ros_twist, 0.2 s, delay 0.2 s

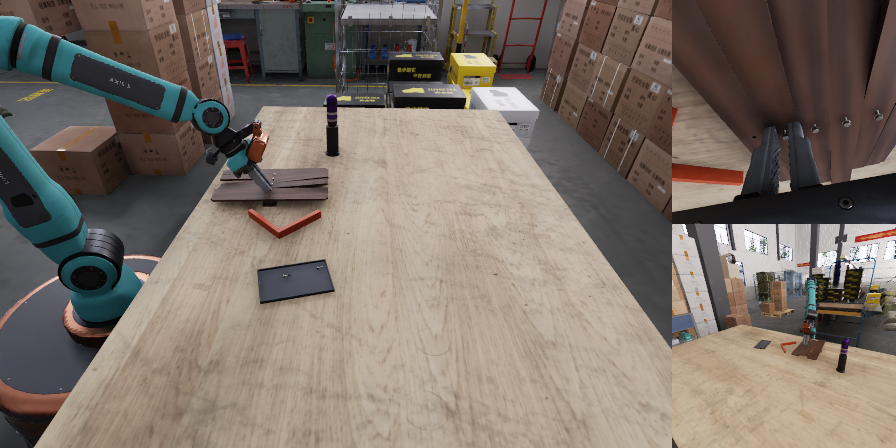R 536 55 38, 51 -7 -86, 13 99 0, 10. Base. Camera 601 -898 572, 10 81 -58, 99 -14 -1

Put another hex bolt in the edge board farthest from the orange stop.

twist: {linear: {x: 0.004, y: -0.010, z: 0.062}, angular: {x: 0.00, y: 0.05, z: -0.05}}
gripper: {position: 0.010}
cmd_vel: {linear: {x: 0.000, y: 0.000}, angular: {z: 0.00}}
